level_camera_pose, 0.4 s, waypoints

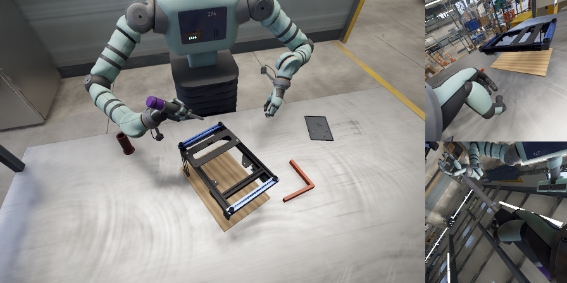R -87 444 471, 81 -16 -57, 44 -49 76, 0, tips 31 55 85, 16 28 62, 4 27 61. L 192 615 648, -38 92 -3, -1 3 100, 5, tips 15 -27 91, 15 -53 92, 5 -36 63. Base. Camera 744, -3 77 64, 100 4 0
R478611368581484443544451576000t500500500i500500500m500500500 L548654412462592497499503600005t500500500i500500500m500500500 B500500500

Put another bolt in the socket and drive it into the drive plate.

R483608359584497445552476582000t497503498i501509484m501512486 L570658416469595505521502598006i500501500
